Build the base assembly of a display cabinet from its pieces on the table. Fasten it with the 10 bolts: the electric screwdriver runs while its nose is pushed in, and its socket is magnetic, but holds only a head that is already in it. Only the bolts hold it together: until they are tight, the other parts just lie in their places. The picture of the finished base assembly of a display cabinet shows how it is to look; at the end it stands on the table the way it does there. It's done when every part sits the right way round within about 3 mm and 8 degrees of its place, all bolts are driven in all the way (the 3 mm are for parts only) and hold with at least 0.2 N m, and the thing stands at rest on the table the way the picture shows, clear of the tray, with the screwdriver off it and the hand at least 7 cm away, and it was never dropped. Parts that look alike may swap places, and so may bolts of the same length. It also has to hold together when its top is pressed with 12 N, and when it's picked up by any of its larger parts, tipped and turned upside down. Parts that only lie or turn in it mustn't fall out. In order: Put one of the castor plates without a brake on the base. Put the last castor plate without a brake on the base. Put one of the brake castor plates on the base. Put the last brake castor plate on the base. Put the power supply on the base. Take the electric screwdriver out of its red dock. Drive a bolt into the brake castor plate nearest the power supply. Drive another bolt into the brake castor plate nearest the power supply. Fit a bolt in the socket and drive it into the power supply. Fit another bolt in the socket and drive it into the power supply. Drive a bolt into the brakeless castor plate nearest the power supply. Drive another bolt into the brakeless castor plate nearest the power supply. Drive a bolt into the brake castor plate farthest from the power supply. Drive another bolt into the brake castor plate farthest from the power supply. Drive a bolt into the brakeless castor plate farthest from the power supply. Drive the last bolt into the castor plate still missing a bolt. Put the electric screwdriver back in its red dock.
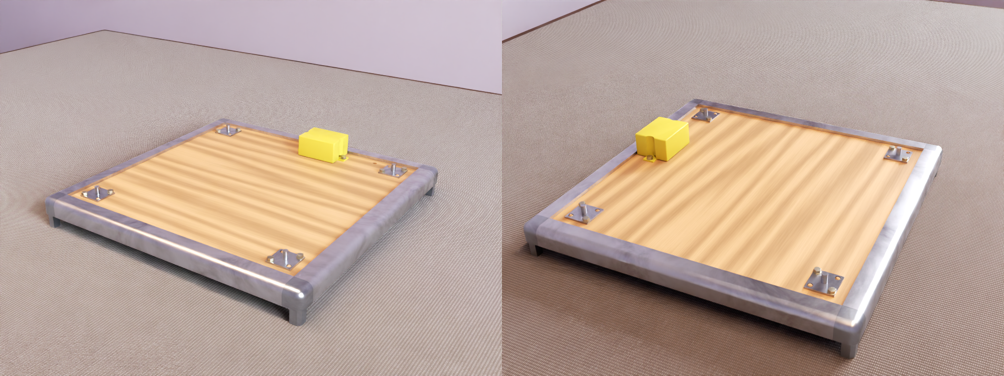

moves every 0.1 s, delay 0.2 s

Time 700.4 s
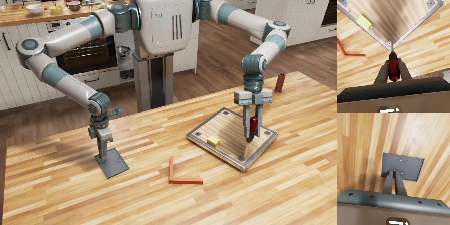C536 R430701443492600496555500417010e368601486 L579664437505593464598501518032e618599535

L501504502
hold
L501504502
hold
hold
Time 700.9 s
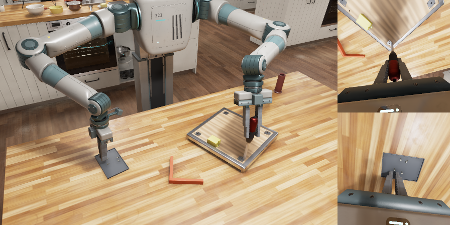C536 R430701443492600495555500417010e368601486 L579665437505593464598501518032e618599535

L500504501
hold
hold
L500503501
L501500501
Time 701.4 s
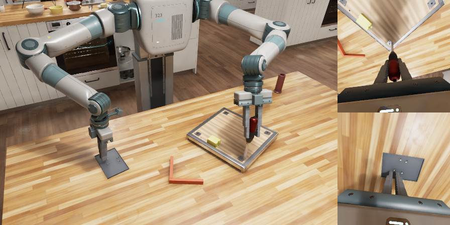C536 R430701443492600495555500417010e368601486 L579665437506593464598501519032e618600535

L501498501
hold
hold
hold
hold
